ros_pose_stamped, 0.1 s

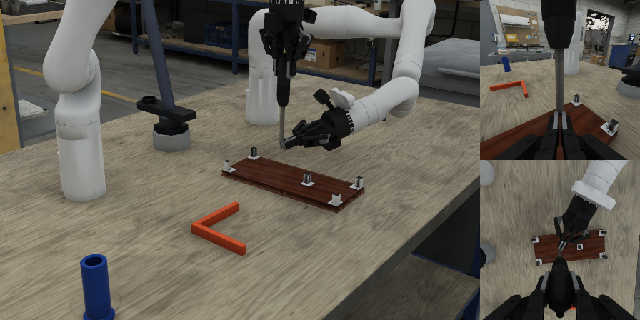R 347 20 271, 0 1 -100, 100 -7 0, 28. L 359 41 88, -48 -84 -26, -87 50 0, 2. Camera 1074 -1027 571, -58 72 -38, 77 63 1
right_pose: {position: {x: 0.3470, y: 0.0202, z: 0.2709}, orientation: {x: -0.731, y: -0.683, z: -0.002, w: 0.003}}
right_gripper: {position: 0.0281}
left_pose: {position: {x: 0.3587, y: 0.0408, z: 0.0875}, orientation: {x: 0.395, y: -0.688, z: 0.305, w: 0.527}}
left_gripper: {position: 0.0023}

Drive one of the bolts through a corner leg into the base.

right_pose: {position: {x: 0.3470, y: 0.0204, z: 0.2706}, orientation: {x: -0.731, y: -0.683, z: -0.005, w: 0.004}}
right_gripper: {position: 0.0000}
left_pose: {position: {x: 0.3587, y: 0.0408, z: 0.0877}, orientation: {x: 0.395, y: -0.687, z: 0.306, w: 0.527}}
left_gripper: {position: 0.0063}
